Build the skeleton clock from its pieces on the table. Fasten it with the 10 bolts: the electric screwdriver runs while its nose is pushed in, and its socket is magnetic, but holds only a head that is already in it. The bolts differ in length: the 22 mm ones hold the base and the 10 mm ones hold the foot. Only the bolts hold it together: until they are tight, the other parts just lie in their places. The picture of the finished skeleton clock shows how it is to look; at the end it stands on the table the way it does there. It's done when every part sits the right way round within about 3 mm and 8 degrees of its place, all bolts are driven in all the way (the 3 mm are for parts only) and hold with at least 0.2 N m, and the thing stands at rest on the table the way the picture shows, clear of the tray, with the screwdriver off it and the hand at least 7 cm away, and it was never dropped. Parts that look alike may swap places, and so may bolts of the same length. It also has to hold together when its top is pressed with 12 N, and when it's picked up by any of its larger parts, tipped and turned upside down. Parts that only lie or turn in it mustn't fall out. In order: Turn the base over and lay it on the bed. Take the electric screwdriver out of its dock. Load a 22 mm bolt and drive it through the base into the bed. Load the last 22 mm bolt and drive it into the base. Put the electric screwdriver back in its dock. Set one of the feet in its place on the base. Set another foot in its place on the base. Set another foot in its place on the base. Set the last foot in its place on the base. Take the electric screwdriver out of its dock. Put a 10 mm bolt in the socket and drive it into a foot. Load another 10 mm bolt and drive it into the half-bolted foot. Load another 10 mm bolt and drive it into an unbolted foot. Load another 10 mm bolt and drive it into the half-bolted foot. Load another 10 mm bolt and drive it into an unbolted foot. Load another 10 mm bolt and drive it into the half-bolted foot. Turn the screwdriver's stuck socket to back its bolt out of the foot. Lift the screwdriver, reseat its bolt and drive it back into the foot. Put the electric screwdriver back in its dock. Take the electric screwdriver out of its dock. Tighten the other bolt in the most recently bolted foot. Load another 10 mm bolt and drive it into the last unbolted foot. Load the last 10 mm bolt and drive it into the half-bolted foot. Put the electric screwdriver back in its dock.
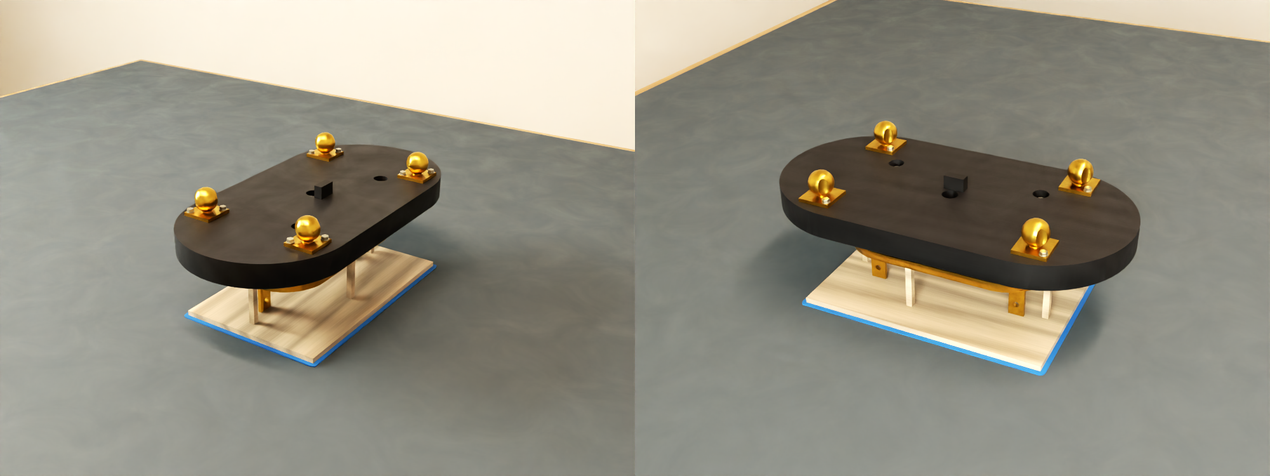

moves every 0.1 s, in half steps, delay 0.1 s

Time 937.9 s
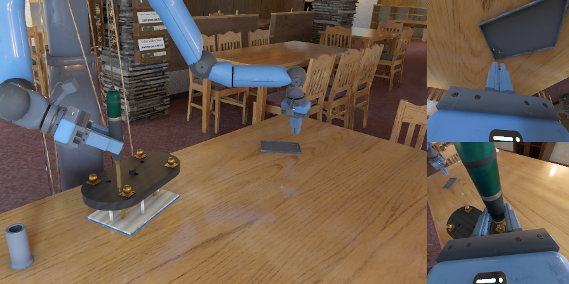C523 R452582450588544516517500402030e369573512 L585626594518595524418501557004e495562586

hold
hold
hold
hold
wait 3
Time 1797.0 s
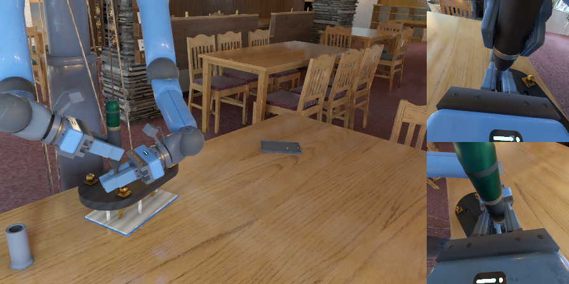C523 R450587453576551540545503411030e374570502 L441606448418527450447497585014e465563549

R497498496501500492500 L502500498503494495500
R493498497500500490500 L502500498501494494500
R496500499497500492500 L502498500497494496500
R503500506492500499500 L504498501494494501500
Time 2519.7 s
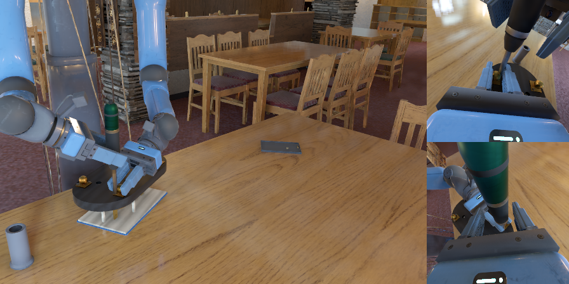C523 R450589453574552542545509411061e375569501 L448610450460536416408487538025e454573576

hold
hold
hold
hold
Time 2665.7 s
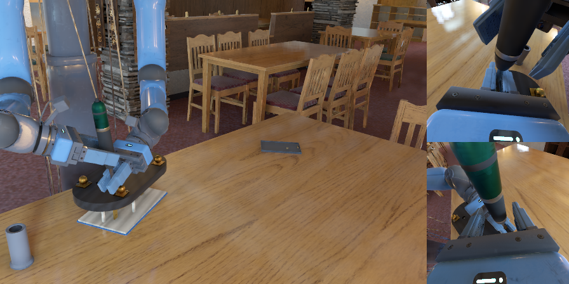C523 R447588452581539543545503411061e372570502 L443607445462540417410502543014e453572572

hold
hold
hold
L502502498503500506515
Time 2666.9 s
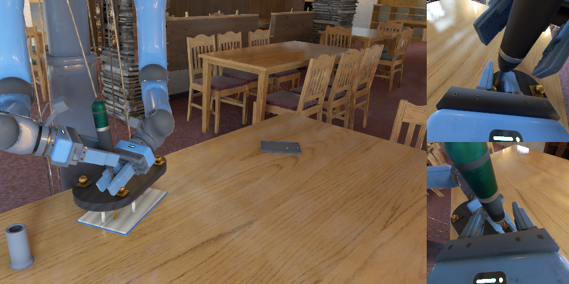C523 R447589452582538543546503411061e372570502 L442607445452541422415500552023e455572568

L493498507500532502500
L495498505500532500500
L493500505502532500500
L493500507502532500500
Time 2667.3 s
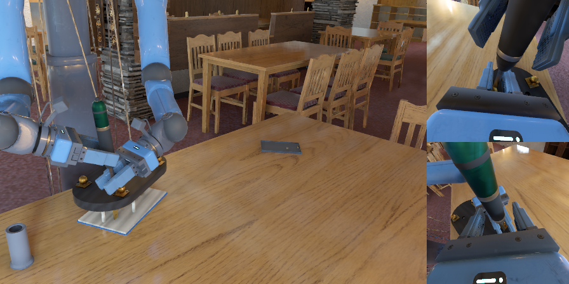C523 R447589452582538543545503411061e372570502 L441607447435540436430500571023e459569560

L493500509500532500500
L493500509502532500500
L495500509502532500500
L497498509502528500500
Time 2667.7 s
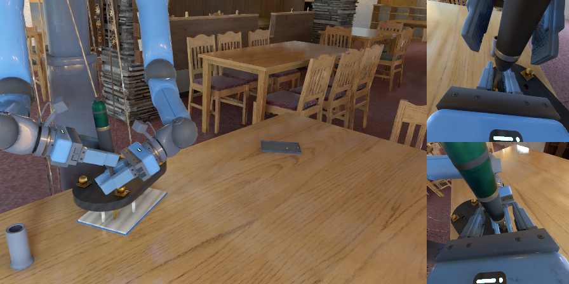C523 R447589452582538543545503411061e372570502 L439607448421540454449500586023e463564549

hold
L498500502500504500500
R500498502
hold
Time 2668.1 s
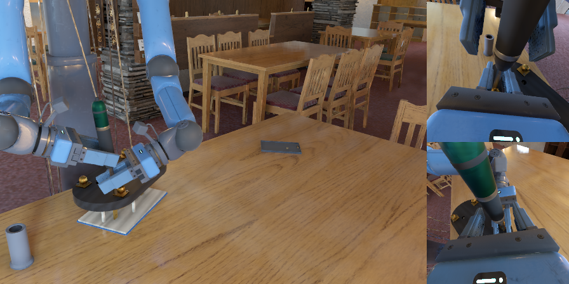C523 R447589452582538543546503411061e372570502 L439607449416541464460499592023e465560543

hold
hold
hold
hold
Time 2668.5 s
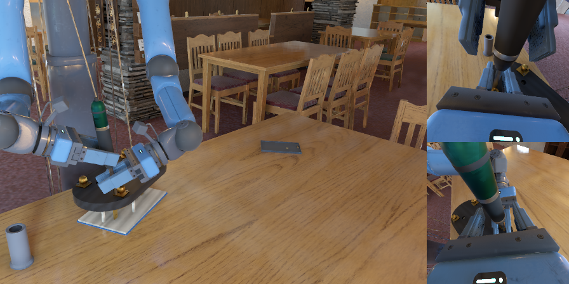C523 R447588452582538543546503411061e372570502 L439607449416540464460499592023e465560543

hold
hold
hold
hold
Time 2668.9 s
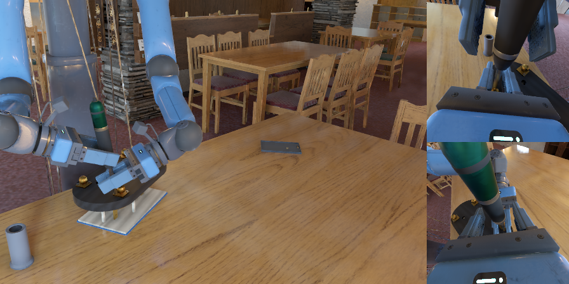C523 R447588452582538543546503411061e372570502 L439607449416541464460499592023e465560543

hold
hold
hold
hold
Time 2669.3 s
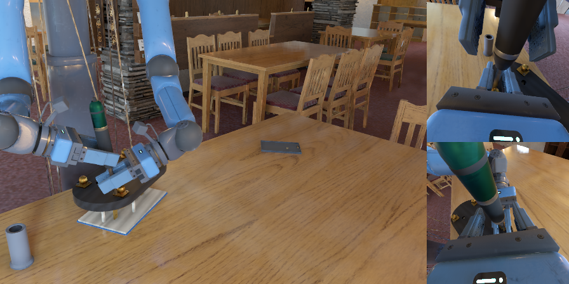C523 R447589452582538543546503411061e372570502 L439607449416541464460499592023e465560543

hold
hold
hold
hold
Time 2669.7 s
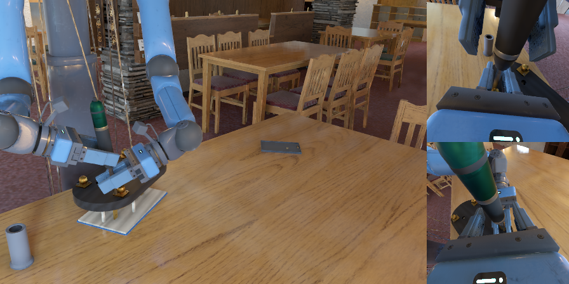C523 R447589452582538543546503411061e372570502 L439607449416541464460499592023e465560543

hold
hold
hold
hold
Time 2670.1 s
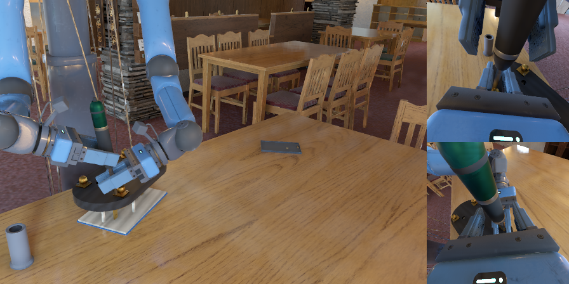C523 R447589452582538543546503411061e372570502 L439607449416541464460499592023e465560543

hold
hold
hold
hold
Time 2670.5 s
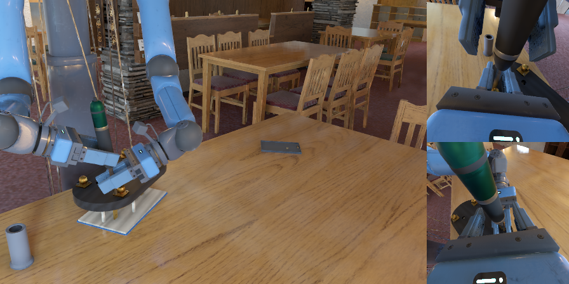C523 R447589452582538543546503411061e372570502 L439607449416541464460499592023e465560543

hold
hold
hold
hold
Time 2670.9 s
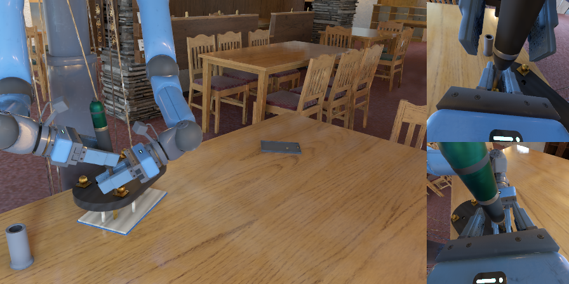C523 R447589452582538543546503411061e372570502 L439607449416541464460499592023e465560543

hold
L500498500500500500503
hold
L500500500
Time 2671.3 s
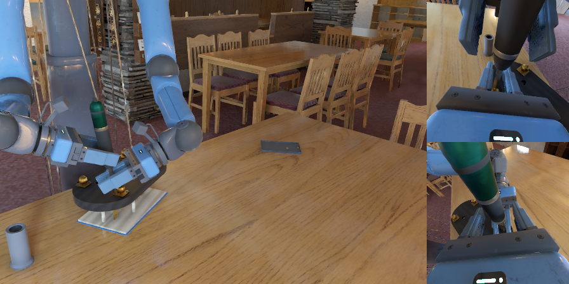C523 R447589452582538543546503411061e372570502 L439607449416541464460499592023e465560543

L500500500500500500477
hold
hold
hold
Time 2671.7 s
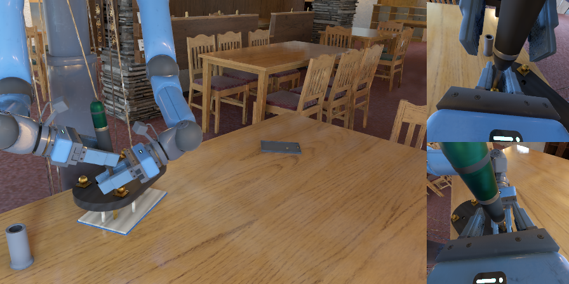C523 R447589452582538543546503411061e372570502 L439607449416541464460499592019e465560543

hold
hold
hold
hold
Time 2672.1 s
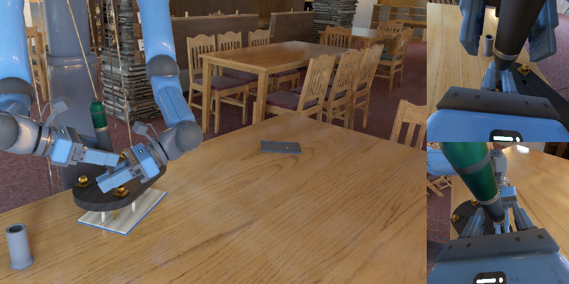C523 R447589452582538543546503411061e372570502 L439607449416541464460500592014e465560543

L500500500500498500500
L502500500500492500500
L504500497500484500500
L503500495500480500500
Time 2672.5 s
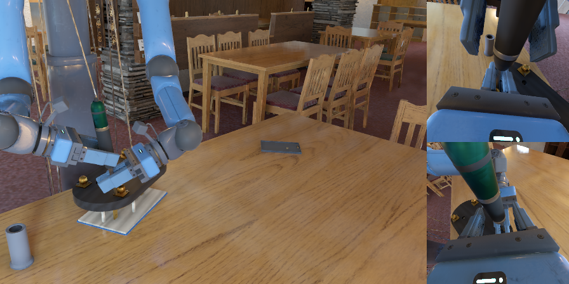C523 R447589452582538543546503411061e372570502 L439607449417541462458500591014e465561544

L503500495500480502500
L503500495500480502500
L503500495500480500500
L503500495500480502500
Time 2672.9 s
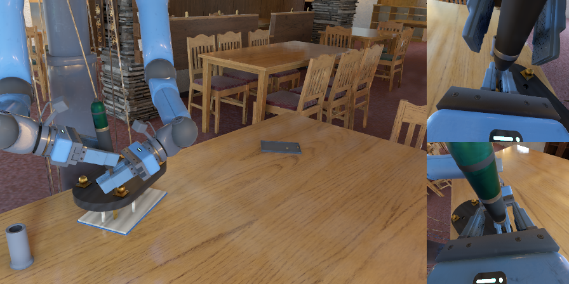C523 R447588452582538543546503411061e372570502 L439607448424541450445500584014e462565551

L503500495500480502500
L503500495500480500500
L503500495500480500500
L503500495500480502500
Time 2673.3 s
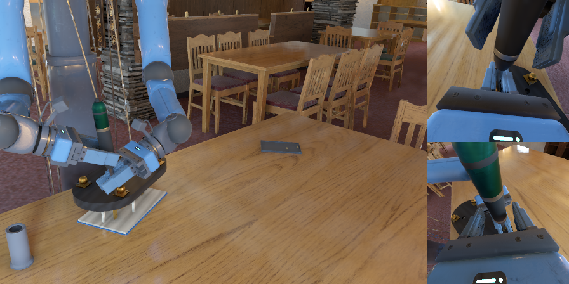C523 R447588452582538543546503411061e372570502 L440607447432541439434500575014e459568558

L505500495500480502500
L505500495500480502500
L503500495500480502500
L505500495502482502500
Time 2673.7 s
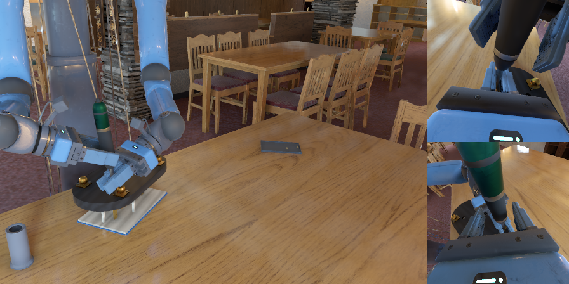C523 R447588452582538543546503411061e372570502 L441607446442541430423501564014e457570563

L506500497502482502500
L505500495500480502500
L507500495500480502500
L507500495503482504500
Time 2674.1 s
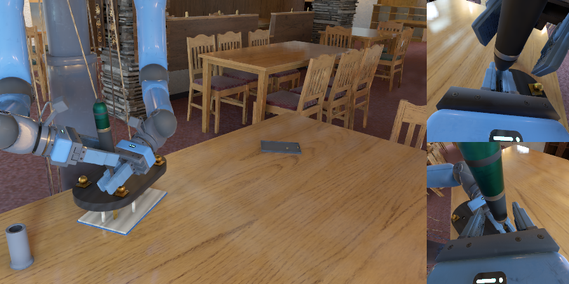C523 R447588452582538543546503411061e372570502 L442607445453541422415501552014e455572568

L507500495503482504500
hold
hold
hold
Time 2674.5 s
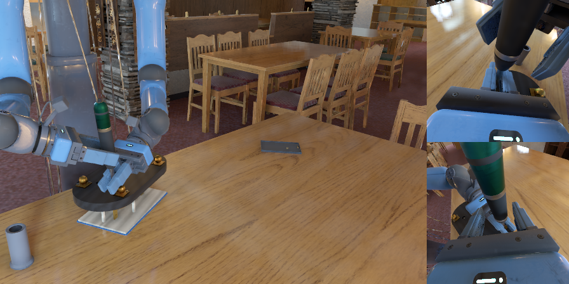C523 R446588452582538543546503411061e372570502 L443607445461541417410501543014e454572571

L504500497500498502500
hold
hold
L504500497503500504515
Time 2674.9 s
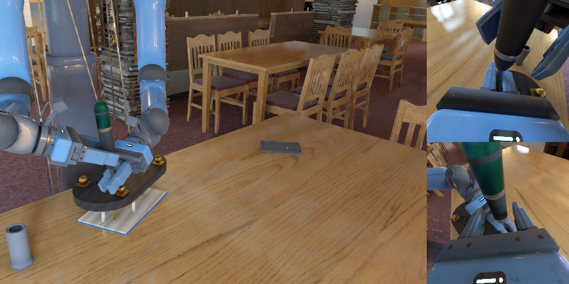C523 R446588452582538543545503411061e372570502 L443607445462541417409502542014e454572572

L504500497503500504509
hold
R502502500
hold
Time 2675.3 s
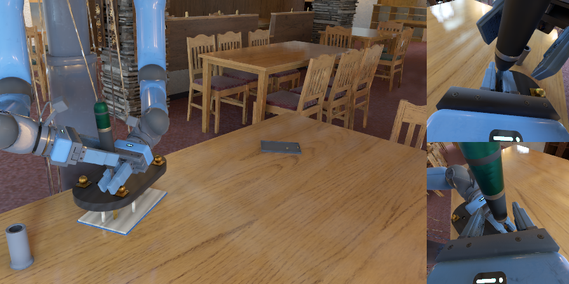C523 R447588452582538543546503411061e372570502 L443607445462541417409501542022e454572571

L498500500502508502500
R500500500 L492500503500522502500
L493500505500530500500
L493502505500532500500
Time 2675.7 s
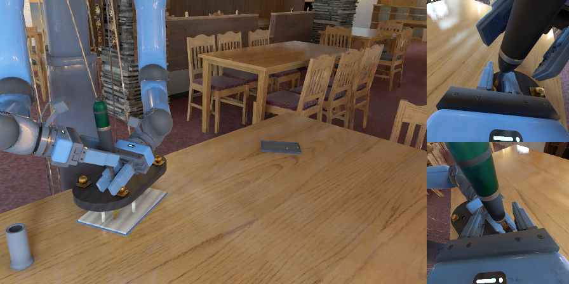C523 R447589452582538543546503411061e372570502 L443607445455541420413499549023e455572569

L493500505500532502500
L491500507500532502500
L491498507502532500500
L493498507502532500500
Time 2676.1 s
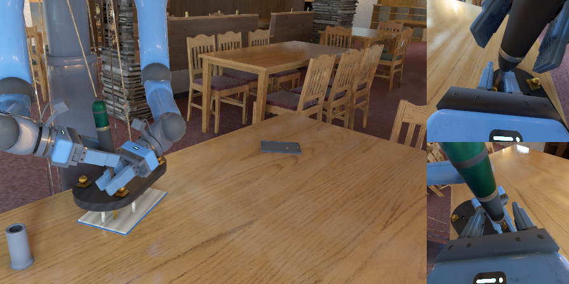C523 R447589452582538543545503411061e372570502 L441607446437540433427499568023e458569561

L495500507500532500500
L493500509500534502500
L495498509502534500500
L495498509502532500500
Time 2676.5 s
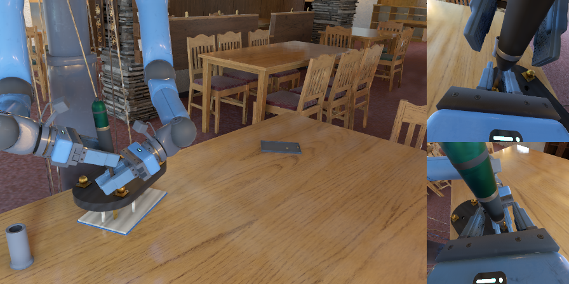C523 R447589452582538543545503411061e372570502 L439607448423540451446499584023e462565551

L497498507502522500500
L499498504502510500500
L498500502
R500498500
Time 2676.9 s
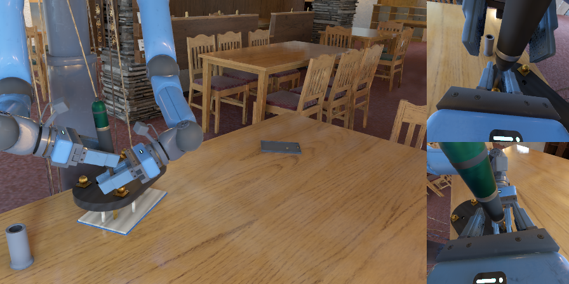C523 R447589452582538543545503411061e372570502 L439607449416540464460498592023e465560543

hold
hold
hold
hold
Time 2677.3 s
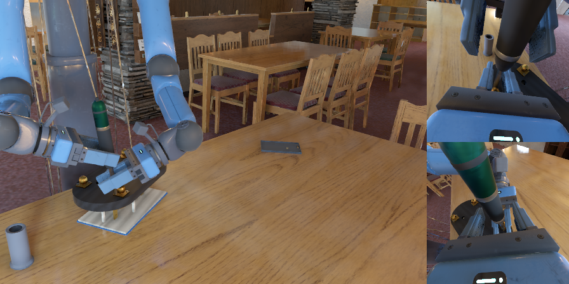C523 R447589452582538543546503411061e372570502 L439607449416541464460498592023e465560543

hold
hold
hold
hold
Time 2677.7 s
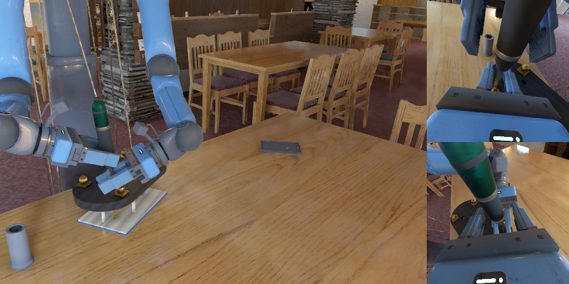C523 R447589452582538543546503411061e372570502 L439607449416541464460498592023e465560543

hold
hold
hold
hold
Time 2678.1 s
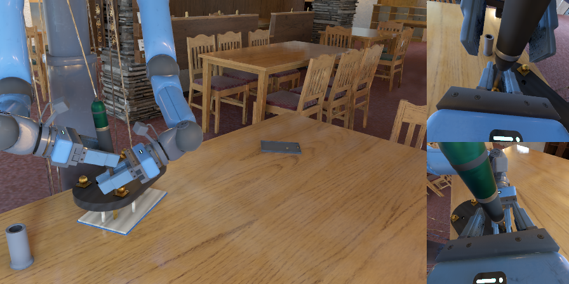C523 R447589452582538543546503411061e372570502 L439607449416541464460498592023e465560543

hold
hold
hold
hold
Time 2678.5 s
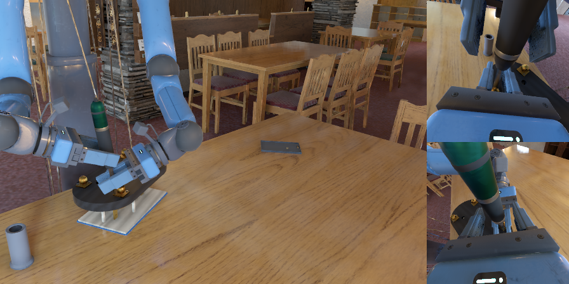C523 R447589452582538543546503411061e372570502 L439607449416541464460498592023e465560543

hold
hold
hold
hold
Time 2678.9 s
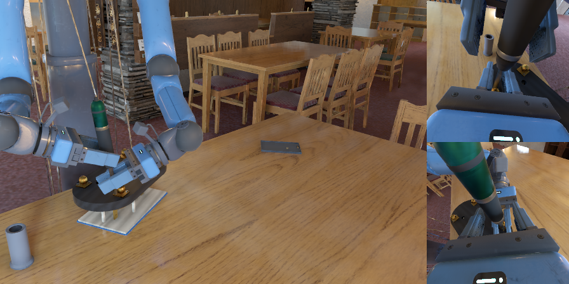C523 R447589452582538543546503411061e372570502 L439607449416541464460498592023e465560543

hold
hold
hold
hold
